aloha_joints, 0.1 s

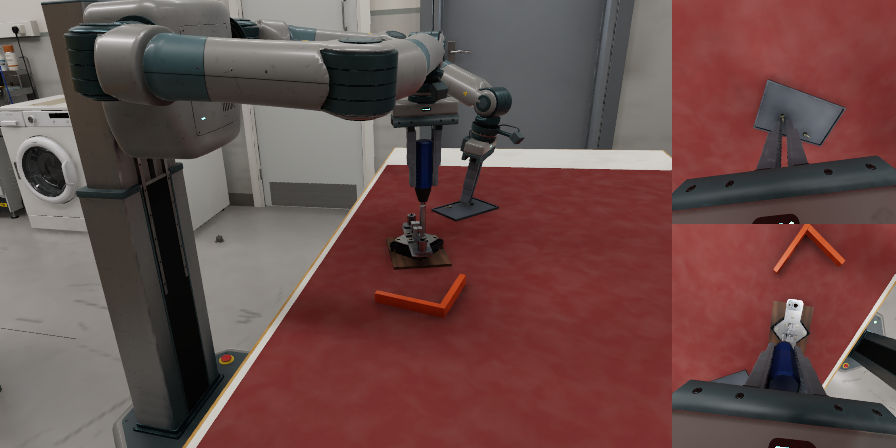R joints 85 8 -87 95 -95 92 -20, 552 69 162, 0 0 -100, -96 -29 0, 34. L joints 83 42 -104 77 -87 82 19, 634 356 25, -20 5 -98, -28 -96 0, 9. Torso joints 690. Base. Camera 672 -957 488, -28 88 -38, 96 27 -6
[1.443, 0.731, -1.813, 1.347, -1.521, 1.425, 0.334, 0.07, 1.490, 0.138, -1.527, 1.660, -1.651, 1.609, -0.350, 0.27, 0.690, 0.000, 0.000, 0.000]

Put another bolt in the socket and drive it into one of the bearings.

[1.436, 0.728, -1.814, 1.341, -1.524, 1.418, 0.332, 0.06, 1.486, 0.138, -1.532, 1.661, -1.659, 1.605, -0.348, 0.19, 0.690, 0.000, 0.000, 0.000]
